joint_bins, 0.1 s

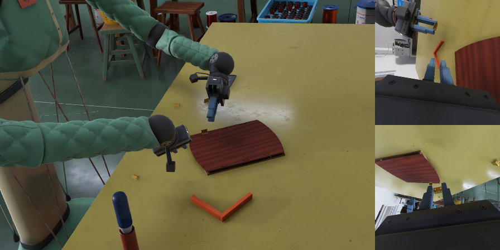R joints 68 57 -100 109 -74 37 -87, 650 -165 891, -2 68 -74, -87 -38 -33, 22. L joints 33 31 -49 99 92 -55 34, 720 -27 925, 0 -88 -47, -1 47 -88, 13. Torso joints 830. Camera 1040 -1172 1655, -28 80 -54, 96 28 -9

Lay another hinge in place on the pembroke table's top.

122 122 134 119 151 125 129 0 128 127 127 127 127 129 128 30 129
